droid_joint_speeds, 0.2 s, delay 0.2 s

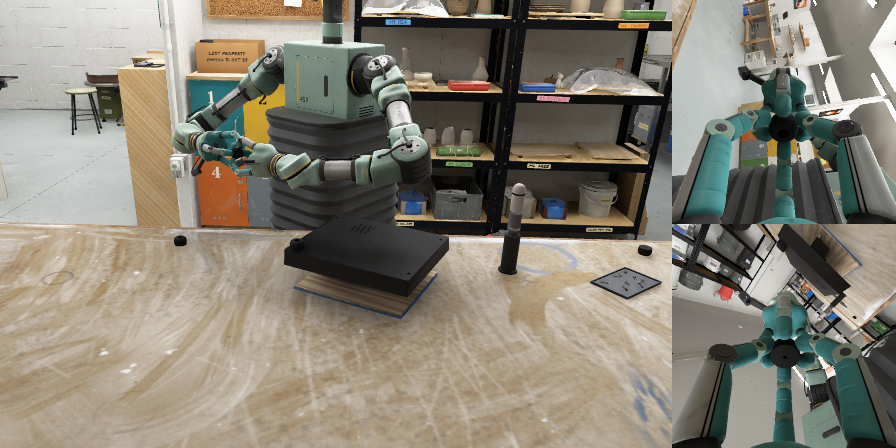R joints 36 43 -51 113 -60 44 -5, 411 -6 240, 1 100 0, -99 1 -16, 28, tips 0 -20 146, 20 11 146, -20 11 146. L joints 54 49 -78 113 -25 32 -91, 410 7 240, 0 -100 0, 34 0 94, 33, tips 0 23 147, 22 -13 147, -22 -13 147. Torso joints 368. Base. Camera 1341 1207 641, -69 -62 -38, -67 74 1

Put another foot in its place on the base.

[0.00, 0.00, 0.00, 0.00, 0.00, 0.00, 0.00, 0.91, 0.000, 0.001, -0.006, 0.000, 0.000, 0.000, 0.000, 0.000, 0.000, 0.00, 0.00, 0.00, 0.00, 0.00, 0.00, 0.00, 0.90, 0.000, -0.013, -0.005, -0.020, 0.016, -0.013, 0.019, 0.016, -0.011, 0.000, 0.000, 0.000, 0.00]
